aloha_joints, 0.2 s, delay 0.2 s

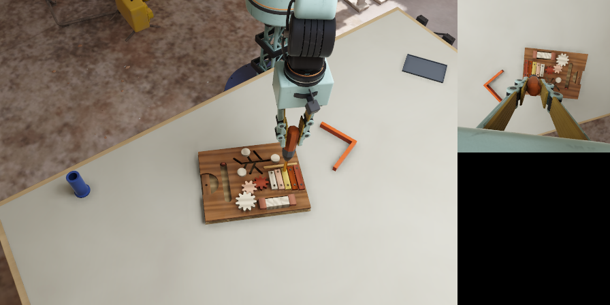R joints 37 49 104 0 26 -10, 649 -465 218, 2 -1 -100, -46 -89 0, 33. Torso joints 295. Base. Camera 1098 -937 1103, -47 29 -83, 54 84 -1
[0.644, 0.853, 1.822, -0.002, 0.457, -0.175, 0.19, 0.295, 0.000, 0.000, 0.000]

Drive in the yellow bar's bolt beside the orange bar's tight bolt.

[0.645, 0.853, 1.820, 0.003, 0.462, -0.179, 0.00, 0.295, 0.000, 0.000, 0.000]
